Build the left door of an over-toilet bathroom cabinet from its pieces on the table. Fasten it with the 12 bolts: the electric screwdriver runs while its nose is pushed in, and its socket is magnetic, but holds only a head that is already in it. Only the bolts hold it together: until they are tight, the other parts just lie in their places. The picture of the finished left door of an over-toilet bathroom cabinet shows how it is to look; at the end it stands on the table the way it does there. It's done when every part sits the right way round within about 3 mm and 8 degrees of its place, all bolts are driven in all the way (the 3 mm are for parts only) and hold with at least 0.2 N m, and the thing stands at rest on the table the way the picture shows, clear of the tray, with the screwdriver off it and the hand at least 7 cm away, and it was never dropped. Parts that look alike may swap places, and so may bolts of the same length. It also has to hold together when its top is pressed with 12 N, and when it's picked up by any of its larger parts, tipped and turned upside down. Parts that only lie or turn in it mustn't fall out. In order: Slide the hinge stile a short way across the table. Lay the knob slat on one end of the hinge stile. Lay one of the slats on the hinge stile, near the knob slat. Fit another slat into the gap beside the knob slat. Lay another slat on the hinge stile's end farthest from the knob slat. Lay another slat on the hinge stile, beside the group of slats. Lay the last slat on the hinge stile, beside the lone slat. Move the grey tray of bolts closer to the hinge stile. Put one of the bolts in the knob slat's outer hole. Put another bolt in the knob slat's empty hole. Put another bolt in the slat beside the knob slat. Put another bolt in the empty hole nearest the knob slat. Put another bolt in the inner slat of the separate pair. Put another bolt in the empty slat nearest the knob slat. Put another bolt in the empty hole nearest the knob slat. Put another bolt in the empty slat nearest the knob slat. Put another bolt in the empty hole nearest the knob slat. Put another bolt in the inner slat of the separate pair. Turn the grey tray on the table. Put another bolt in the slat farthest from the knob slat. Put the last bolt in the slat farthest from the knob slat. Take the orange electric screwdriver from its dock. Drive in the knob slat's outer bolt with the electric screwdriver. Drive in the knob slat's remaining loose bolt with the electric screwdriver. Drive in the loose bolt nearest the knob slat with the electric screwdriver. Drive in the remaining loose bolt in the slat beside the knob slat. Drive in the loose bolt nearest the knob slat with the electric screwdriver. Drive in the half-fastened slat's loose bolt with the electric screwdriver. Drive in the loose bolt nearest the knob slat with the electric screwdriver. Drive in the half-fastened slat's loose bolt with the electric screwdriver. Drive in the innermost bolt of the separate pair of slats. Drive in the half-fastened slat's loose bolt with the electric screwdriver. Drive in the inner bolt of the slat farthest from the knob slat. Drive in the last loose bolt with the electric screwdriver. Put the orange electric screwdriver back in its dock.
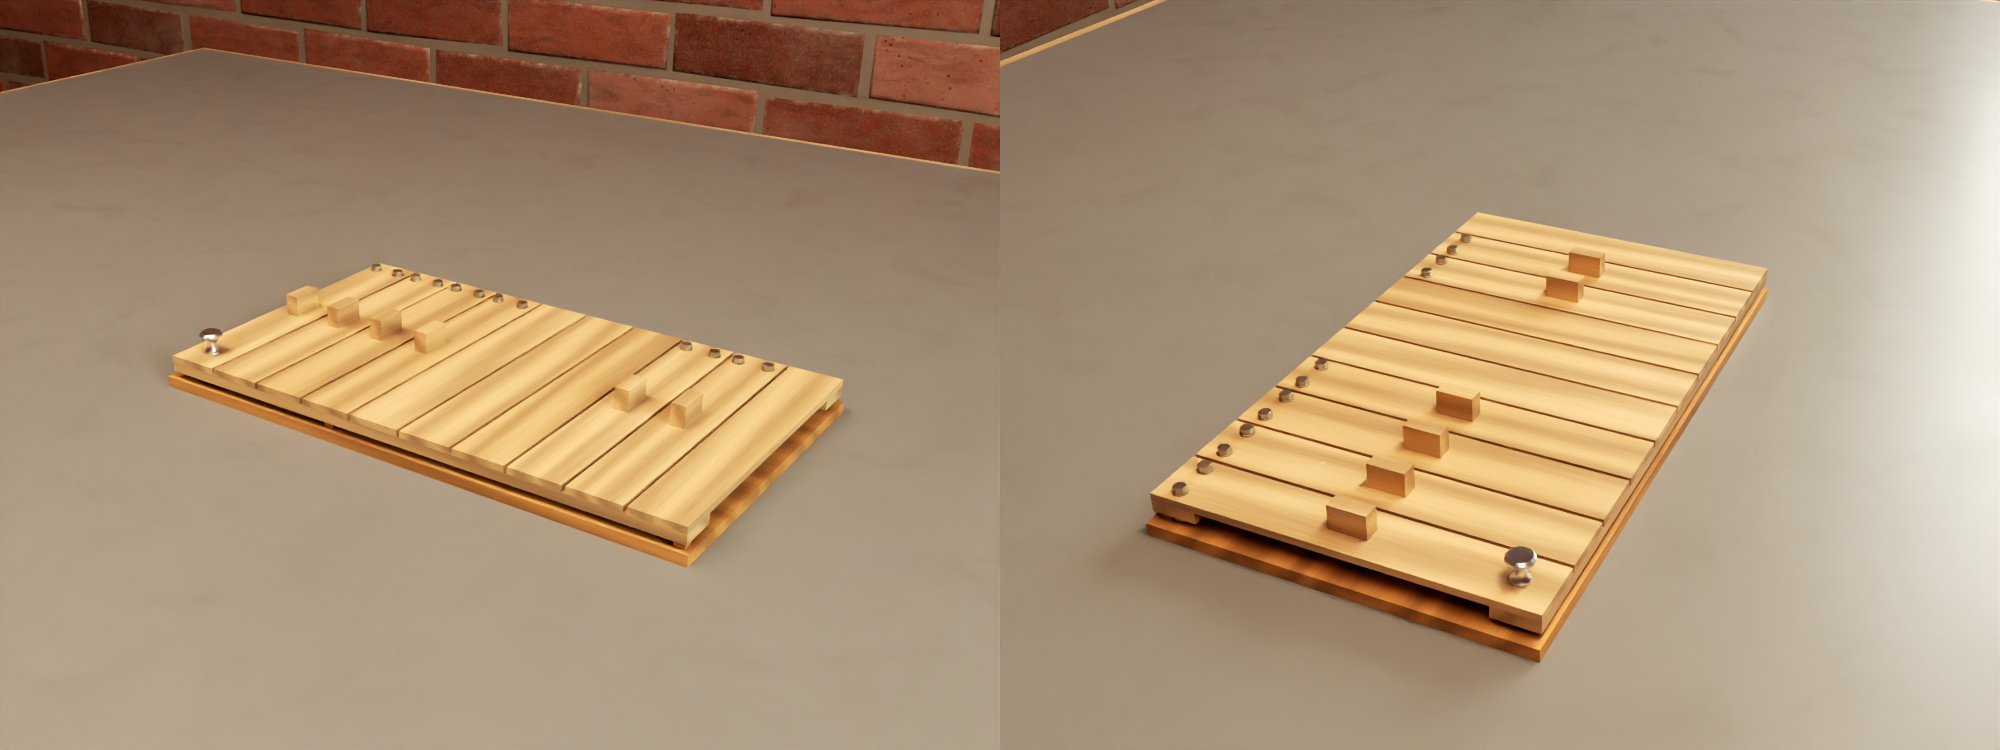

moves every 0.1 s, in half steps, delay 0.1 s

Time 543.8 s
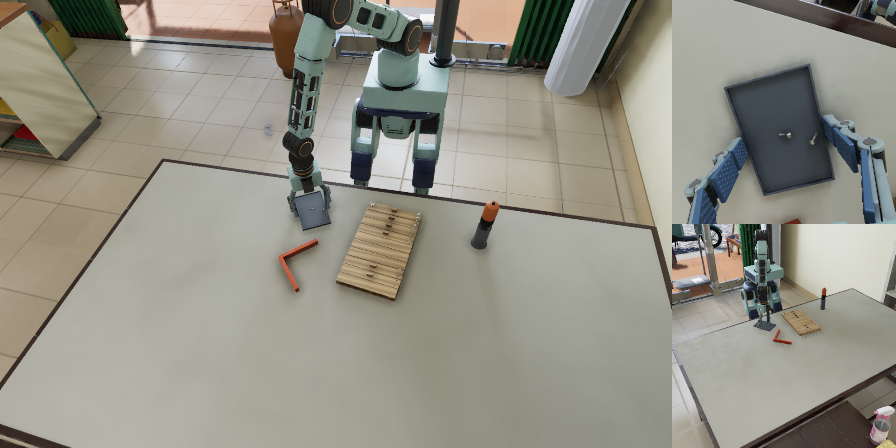C553 R462753462500600500596500527096e490604487

R500480500500490500500
R500478500500484500500
R499474502500476500500
R497478503500470500500
